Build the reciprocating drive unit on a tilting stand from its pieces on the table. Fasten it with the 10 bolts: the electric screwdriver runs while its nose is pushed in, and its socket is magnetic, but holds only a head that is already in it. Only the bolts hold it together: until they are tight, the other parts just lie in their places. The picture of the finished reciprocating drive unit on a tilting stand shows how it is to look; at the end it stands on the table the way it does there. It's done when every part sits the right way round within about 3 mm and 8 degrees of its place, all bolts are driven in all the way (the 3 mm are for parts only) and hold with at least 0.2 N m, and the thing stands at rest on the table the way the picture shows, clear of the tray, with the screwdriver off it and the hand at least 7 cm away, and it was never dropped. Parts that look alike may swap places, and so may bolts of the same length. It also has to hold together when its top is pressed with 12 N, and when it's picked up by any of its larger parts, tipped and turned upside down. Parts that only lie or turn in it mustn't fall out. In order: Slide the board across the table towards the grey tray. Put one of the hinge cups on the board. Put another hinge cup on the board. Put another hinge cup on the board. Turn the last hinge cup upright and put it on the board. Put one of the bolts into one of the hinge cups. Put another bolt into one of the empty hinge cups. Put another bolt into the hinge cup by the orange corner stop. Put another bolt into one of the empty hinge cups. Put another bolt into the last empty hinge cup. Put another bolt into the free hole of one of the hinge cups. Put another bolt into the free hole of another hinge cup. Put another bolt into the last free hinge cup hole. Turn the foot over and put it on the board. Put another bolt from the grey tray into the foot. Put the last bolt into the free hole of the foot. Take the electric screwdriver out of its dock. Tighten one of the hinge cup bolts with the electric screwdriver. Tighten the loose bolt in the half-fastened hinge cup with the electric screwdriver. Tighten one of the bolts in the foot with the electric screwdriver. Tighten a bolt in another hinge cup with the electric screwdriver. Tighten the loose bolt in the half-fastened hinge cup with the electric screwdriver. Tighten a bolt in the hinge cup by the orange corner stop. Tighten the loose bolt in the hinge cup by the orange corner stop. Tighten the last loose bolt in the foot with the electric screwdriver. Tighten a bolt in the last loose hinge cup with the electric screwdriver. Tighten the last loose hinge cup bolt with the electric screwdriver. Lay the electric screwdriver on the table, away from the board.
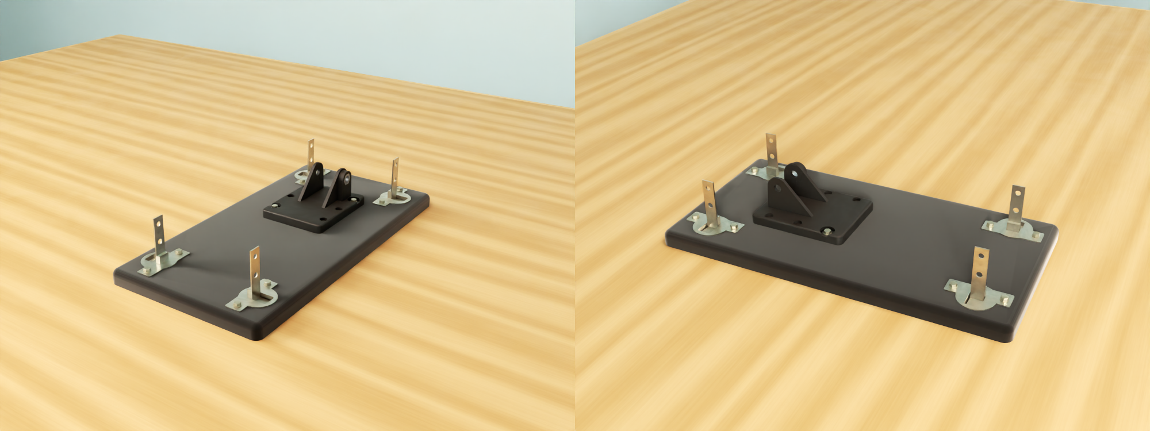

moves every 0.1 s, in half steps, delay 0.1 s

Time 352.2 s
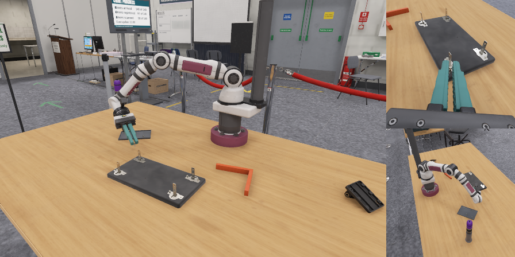C522 R442601460549540423415504448006

R505532466481494495500
R502534484490498499500
R501526496
hold
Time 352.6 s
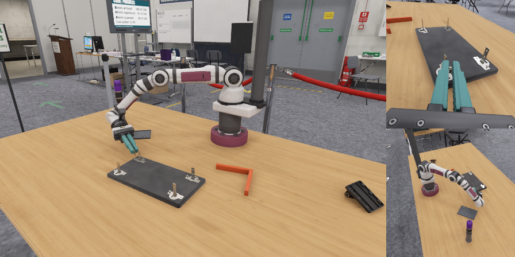C522 R444607454555527421418499442006

hold
hold
hold
hold
hold
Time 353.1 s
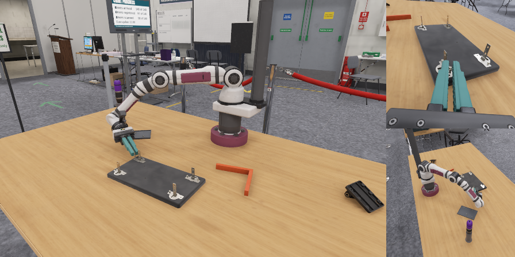C522 R444609454555527421418499443006

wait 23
R500502500
R500504500498500500500
R500506500
R500506500
R500506500
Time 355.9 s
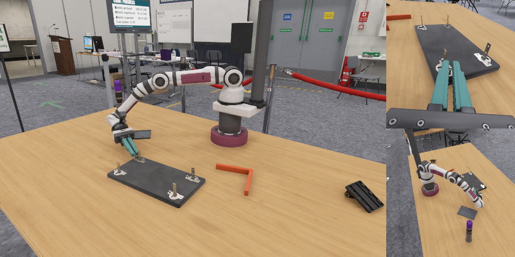C522 R444610454555527421418499443006

hold
R500504500
hold
hold
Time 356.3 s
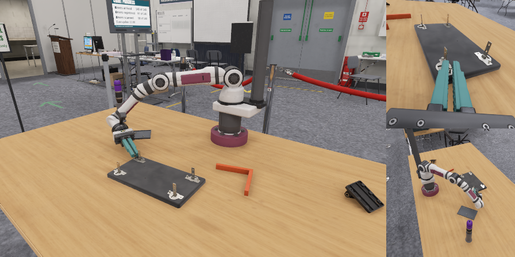C522 R444611454555527421418499443006

hold
hold
hold
hold
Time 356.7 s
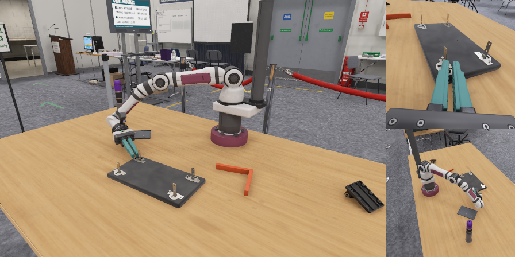C522 R444611454555527421418499443006

hold
hold
hold
hold
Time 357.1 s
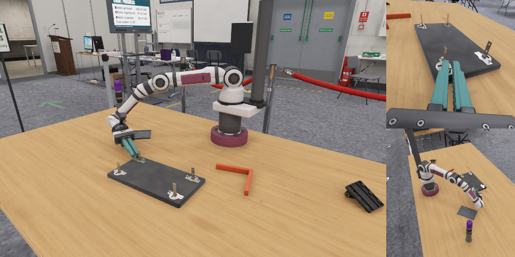C522 R444611454555527421418499443006

hold
hold
hold
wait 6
R500502502
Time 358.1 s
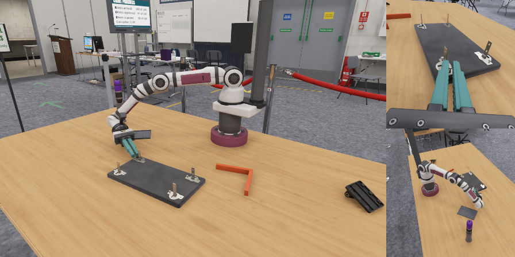C522 R444611454555527421418499443006

hold
R500504500
R500506500
R500506500
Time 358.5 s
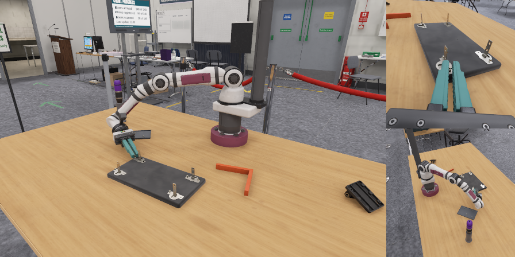C522 R444612454555527421418499443006

hold
hold
hold
hold
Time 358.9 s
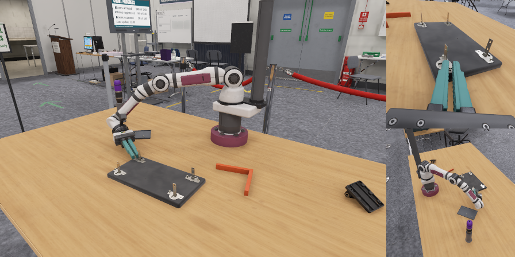C522 R444612454555527421418499443006

hold
hold
hold
hold
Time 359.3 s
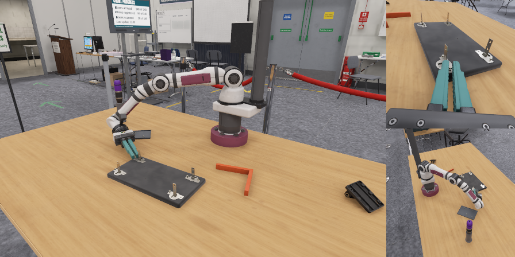C522 R444612454555527421418499443006

hold
hold
hold
hold
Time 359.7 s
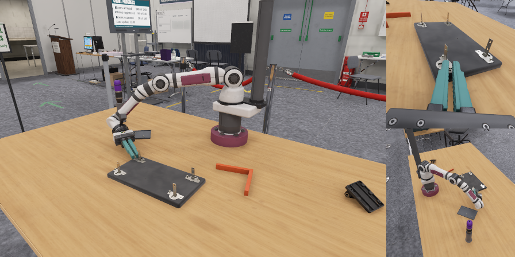C522 R444612454555527421418499443006

hold
hold
hold
hold
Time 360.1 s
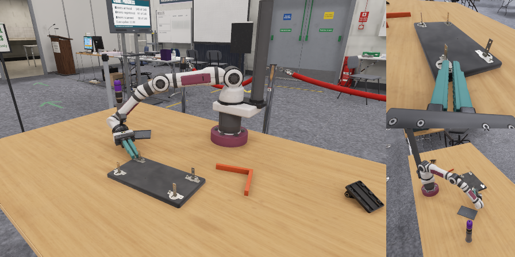C522 R444612454555527421418499443006

hold
hold
hold
hold
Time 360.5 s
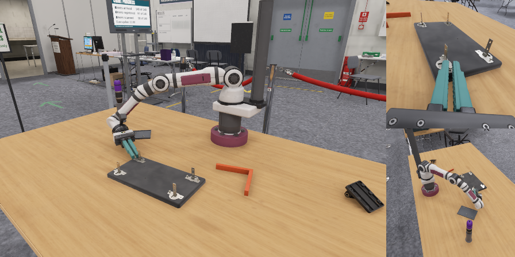C522 R444612454555527421418499443006

hold
hold
hold
hold
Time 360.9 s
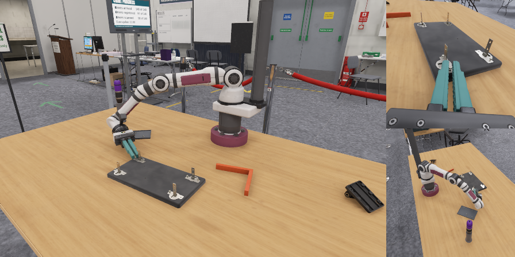C522 R444612454555527421418499443006

hold
hold
hold
hold
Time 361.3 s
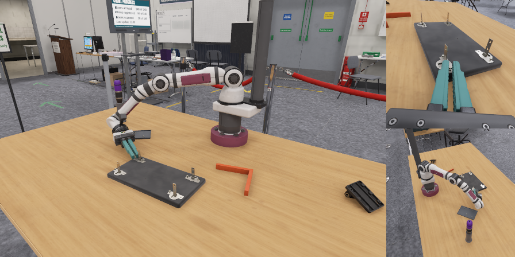C522 R444612454555527421418499443006

hold
hold
hold
hold
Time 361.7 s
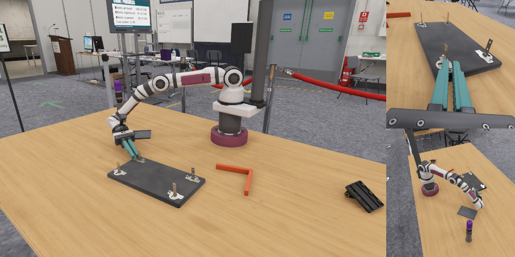C522 R444612454555527421418499443006

hold
hold
hold
hold
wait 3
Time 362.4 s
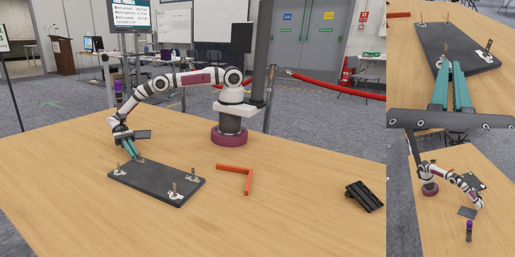C522 R444612454555527421418499443006

hold
hold
hold
hold
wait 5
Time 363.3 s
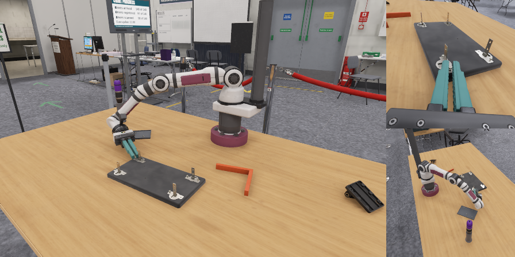C522 R444612454555527421418499443006

hold
hold
hold
hold
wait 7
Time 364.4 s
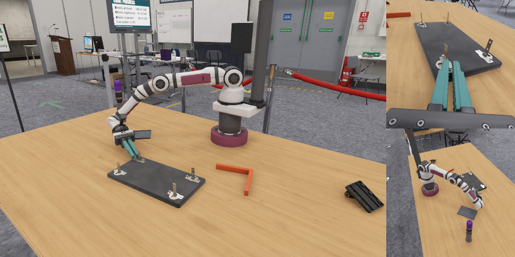C522 R444612454555527421418499443006

hold
hold
hold
hold
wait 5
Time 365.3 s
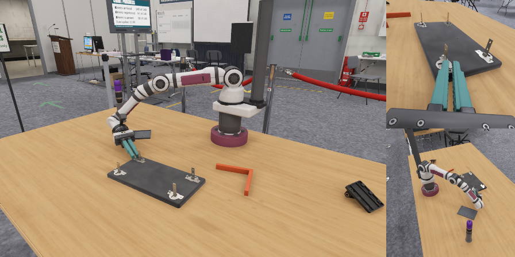C522 R444612454555527421418499443006

hold
hold
hold
hold
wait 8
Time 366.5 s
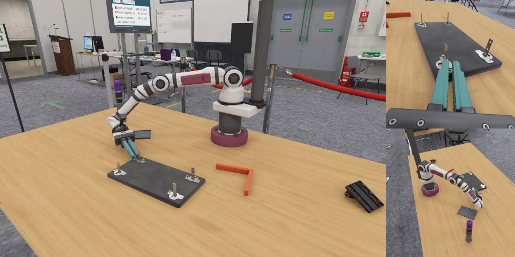C522 R444612454555527421418499443006

hold
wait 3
R500500500500500500515
R500500500500500500505
hold
